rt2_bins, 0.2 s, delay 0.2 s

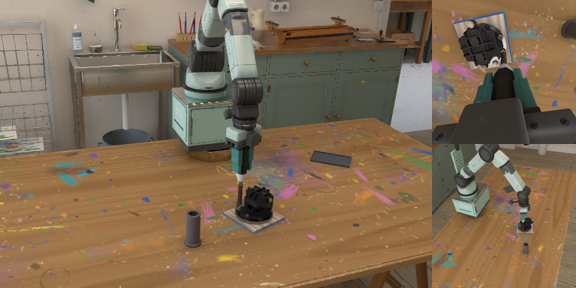R 484 -87 174, 0 0 -100, 34 -94 1, 30. Camera 1626 -619 775, -86 34 -39, 35 94 4

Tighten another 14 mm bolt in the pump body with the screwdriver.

0 128 128 128 128 128 128 255
